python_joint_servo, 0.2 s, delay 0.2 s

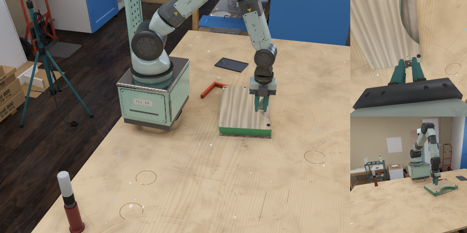R joints -13 41 -5 119 9 20 80, 408 39 875, 0 0 -100, 98 20 0, 21. Camera 557 -1236 1749, -30 76 -58, 94 34 -5
arm.servo_j([-0.232, 0.720, -0.080, 2.079, 0.162, 0.348, 1.389])
arm.gripper.move(0.021)

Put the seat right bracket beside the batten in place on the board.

arm.servo_j([-0.229, 0.735, -0.080, 2.077, 0.161, 0.335, 1.384])
arm.gripper.move(0.000)
